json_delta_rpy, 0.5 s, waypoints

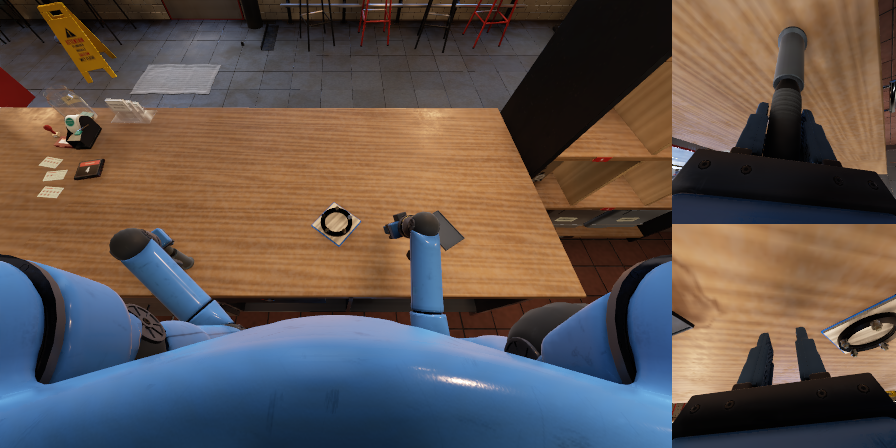R 485 -198 79, 42 16 -89, -34 94 0, 30. L 386 547 143, 34 37 -87, -73 68 0, 38. Base. Head 0 62. Camera 94 0 846, 47 0 -88, 0 -100 0

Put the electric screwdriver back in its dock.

{"right": {"position": {"x": 0.1, "y": -0.1, "z": -0.4}}, "left": {"position": {"x": 0.2, "y": 0.1, "z": -1.3}, "rotation": {"roll": -0.1, "pitch": 0.0, "yaw": 0.0}, "grip": 0.62}, "base": {"forward": 0.0, "left": -0.1, "turn_left": 0.0}, "head": {"pan": 0.1, "tilt": 0.1}}
